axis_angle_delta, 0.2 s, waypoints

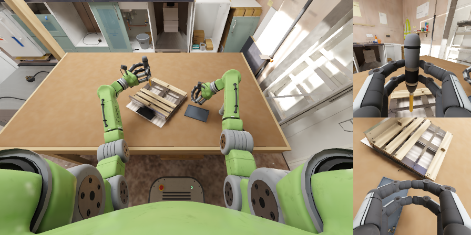R 616 -104 843, 20 61 -76, 98 -5 21, 0, tips 18 -6 129, 18 4 129, -18 7 130, -18 -7 130. L 719 177 978, 75 -66 0, -66 -75 -1, 23, tips 18 19 146, 18 -20 146, -18 -20 146, -18 19 145. Base. Head 0 58. Camera 103 0 1431, 53 0 -85, 0 -100 0

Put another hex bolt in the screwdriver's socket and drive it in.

right position: 0.2 0.3 1.4; rotation: 0.10 -0.75 0.66 22.1; thumb: 0.0 0.6 -0.4; index: 0.0 -1.0 -0.6; middle: 0.0 -1.1 -0.7; ring: 0.0 1.1 -0.7
left position: -1.7 -4.5 2.2; rotation: -0.05 0.10 -0.99 1.4; gripper: 0.8; thumb: 0.0 -3.0 -1.6; index: 0.1 4.5 -2.9; middle: 0.1 4.4 -2.7; ring: 0.1 -4.1 -2.4
base: 0.0 0.0 0.0
